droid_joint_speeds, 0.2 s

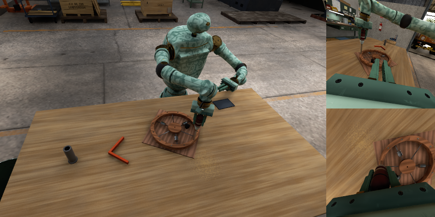R joints 113 35 -95 56 -127 113 29, 671 -336 948, 7 -7 -99, -71 -70 0, 35. L joints 63 38 -58 109 -71 38 -66, 498 -21 962, 7 -99 -9, -100 -7 0, 10. Torso joints 211. Base. Camera 1128 -873 1631, -62 41 -66, 50 86 6

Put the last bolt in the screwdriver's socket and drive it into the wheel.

[-0.04, -0.01, 0.01, -0.01, 0.00, -0.04, 0.02, 0.78, 0.00, 0.00, 0.00, 0.00, 0.00, 0.00, 0.00, 0.91, 0.000, 0.000, 0.000, 0.00]
